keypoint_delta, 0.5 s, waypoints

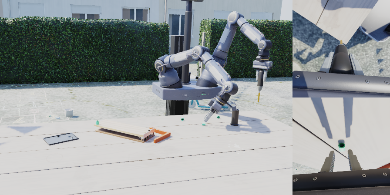R 357 496 1572, -51 85 15, -26 1 -96, 31. L 769 307 1868, 0 100 0, -69 0 73, 36. Base. Camera 538, 0 23 97, 100 -2 0

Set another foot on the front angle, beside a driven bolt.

R500526497499500499498499499 L499499500513500488490500512 B500500500
